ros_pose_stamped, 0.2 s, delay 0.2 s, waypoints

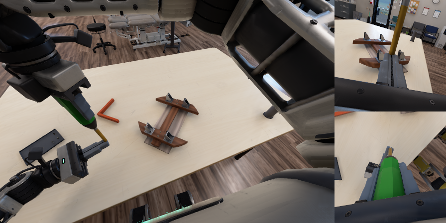R 342 130 305, 0 0 -100, -57 -82 0, 33. L 337 139 145, 37 -93 0, -93 -37 0, 1. Base. Head -15 50. Camera 115 -20 521, 62 -17 -77, -26 -97 0
right_pose: {position: {x: 0.3415, y: 0.1305, z: 0.3048}, orientation: {x: 0.955, y: -0.298, z: -0.001, w: 0.001}}
right_gripper: {position: 0.0335}
left_pose: {position: {x: 0.3375, y: 0.1389, z: 0.1447}, orientation: {x: 0.585, y: -0.397, z: 0.584, w: 0.399}}
left_gripper: {position: 0.0010}
base: {forward: 0.0000, left: 0.0000, turn_left: 0.000}
head: {pan: -0.262, tilt: 0.874}

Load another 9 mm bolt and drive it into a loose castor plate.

right_pose: {position: {x: 0.3415, y: 0.1304, z: 0.3061}, orientation: {x: 0.956, y: -0.292, z: 0.000, w: -0.002}}
right_gripper: {position: 0.0234}
left_pose: {position: {x: 0.3373, y: 0.1384, z: 0.1443}, orientation: {x: 0.585, y: -0.397, z: 0.584, w: 0.399}}
left_gripper: {position: 0.0150}
base: {forward: 0.0001, left: 0.0000, turn_left: -0.001}
